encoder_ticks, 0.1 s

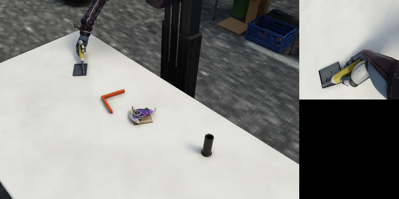R joints 17 57 -55 81 79 -20 100, 457 -263 45, 40 83 -39, 33 -53 -78, 21, tips 13 13 104, 20 46 106, 5 48 105, -9 36 48, -18 35 42. Torso joints 769. Base. Camera 1091 1340 1164, -44 -61 -66, -81 58 1
2245,2693,1427,2969,2942,1817,3182,21,13,13,104,20,46,106,5,48,105,-9,36,48,-18,35,42,769,0,0,2048

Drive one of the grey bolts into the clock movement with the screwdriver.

2243,2699,1427,2976,2932,1817,3189,6,8,25,102,19,40,104,4,40,102,-8,36,47,-18,34,43,769,0,0,2048
